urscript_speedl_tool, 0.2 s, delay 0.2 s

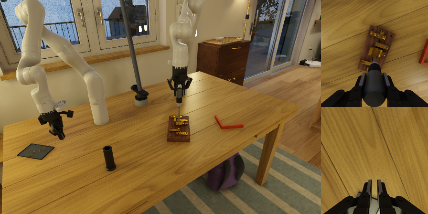R -505 570 794, 11 99 3, 18 1 -98, 10. L 87 442 973, -1 100 -2, 97 1 23, 31. Camera 687, -1 48 88, 100 3 0

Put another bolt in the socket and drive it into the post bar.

speedl(in_tool([-0.065, -0.053, 0.015, -0.02, -0.10, 0.87]), a=5) # right
rq_move(225) # right
speedl(in_tool([0.000, 0.000, 0.000, 0.00, 0.00, 0.00]), a=5) # left
rq_move(255) # left
